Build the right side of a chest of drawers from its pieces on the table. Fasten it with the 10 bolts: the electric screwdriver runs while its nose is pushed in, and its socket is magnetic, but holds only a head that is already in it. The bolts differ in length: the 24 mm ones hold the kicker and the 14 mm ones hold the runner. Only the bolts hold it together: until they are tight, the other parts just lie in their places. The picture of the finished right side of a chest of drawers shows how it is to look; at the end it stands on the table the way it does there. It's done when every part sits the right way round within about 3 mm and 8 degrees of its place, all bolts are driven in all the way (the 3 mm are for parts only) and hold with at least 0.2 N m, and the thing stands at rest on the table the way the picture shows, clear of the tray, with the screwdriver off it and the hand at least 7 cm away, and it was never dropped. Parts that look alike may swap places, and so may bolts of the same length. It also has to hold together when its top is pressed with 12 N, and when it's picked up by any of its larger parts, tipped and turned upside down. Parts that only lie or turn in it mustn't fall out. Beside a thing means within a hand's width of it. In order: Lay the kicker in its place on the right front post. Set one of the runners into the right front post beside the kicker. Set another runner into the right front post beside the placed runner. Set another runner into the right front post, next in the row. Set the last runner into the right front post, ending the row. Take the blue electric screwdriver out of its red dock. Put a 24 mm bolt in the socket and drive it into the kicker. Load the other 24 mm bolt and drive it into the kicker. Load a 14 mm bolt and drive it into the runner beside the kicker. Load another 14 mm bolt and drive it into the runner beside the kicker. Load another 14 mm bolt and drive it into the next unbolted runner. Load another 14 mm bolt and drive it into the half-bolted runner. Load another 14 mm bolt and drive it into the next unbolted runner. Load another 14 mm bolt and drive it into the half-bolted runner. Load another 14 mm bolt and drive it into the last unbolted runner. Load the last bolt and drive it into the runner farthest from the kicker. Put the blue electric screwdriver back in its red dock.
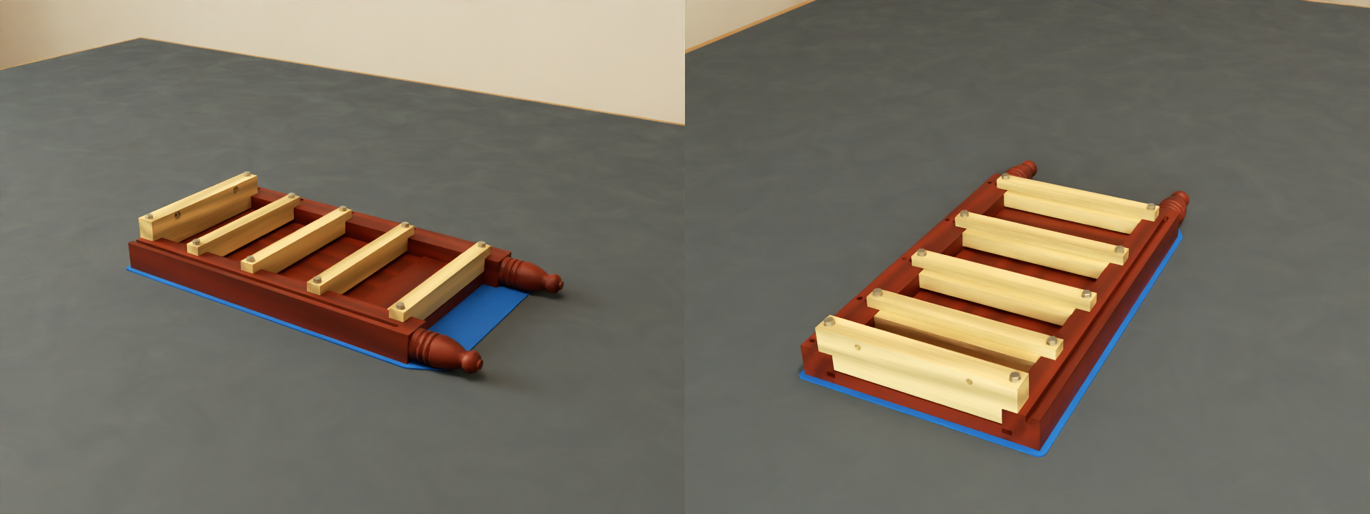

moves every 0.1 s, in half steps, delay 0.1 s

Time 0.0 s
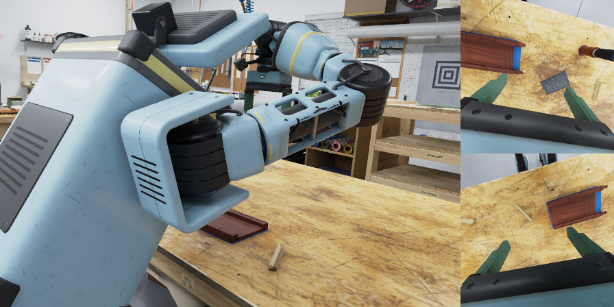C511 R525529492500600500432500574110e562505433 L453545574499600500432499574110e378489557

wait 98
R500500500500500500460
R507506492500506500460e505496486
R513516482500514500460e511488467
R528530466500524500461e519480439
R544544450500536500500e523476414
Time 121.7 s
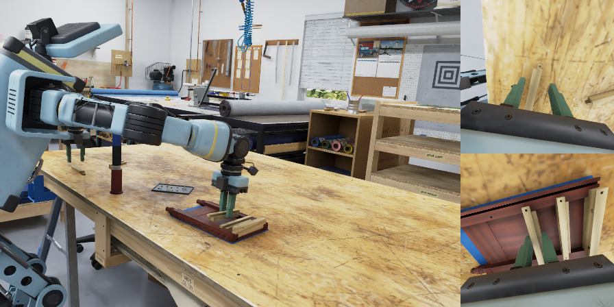C511 R504606533494600493573500431018e450533489 L336603670500600501576500564045e265537697

R502502501501500498500
R502502501505500497500
R502504501507500495500
R502504501505500494500
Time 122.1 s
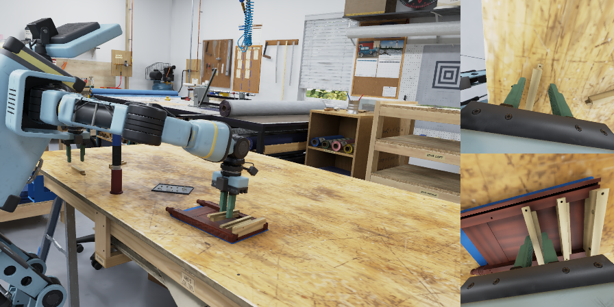C511 R504606533495600496573500431018e449533487 L336603670500600501576500564045e265537697

R500504500505500494500
R500504500507500495500
R500506500
R500508500
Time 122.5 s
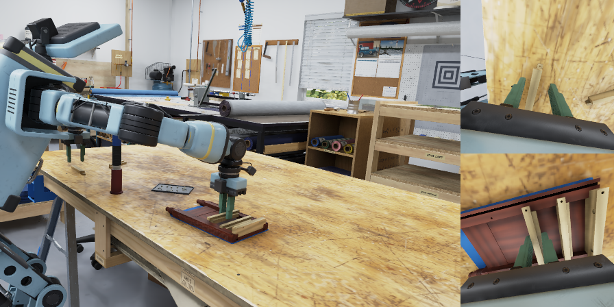C511 R504607533499600500573500431018e448533484 L336603670500600501576500564045e265537697

R500508500
R500510500
R500508500500498500500
R500508500
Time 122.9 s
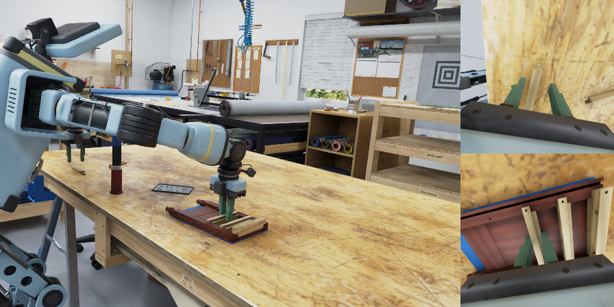C511 R504609533499600500573500431018e448534485 L335603670500600501576500564045e265537697

hold
R500510500500502500500
R500506500
R499502502500500500500
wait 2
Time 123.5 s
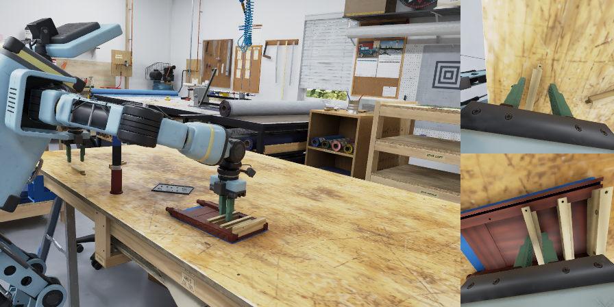C511 R504609533500600500573500431018e448534485 L336603670500600501576500564045e265537697

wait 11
R500500500500500500515
R500500500500500500510
hold
hold
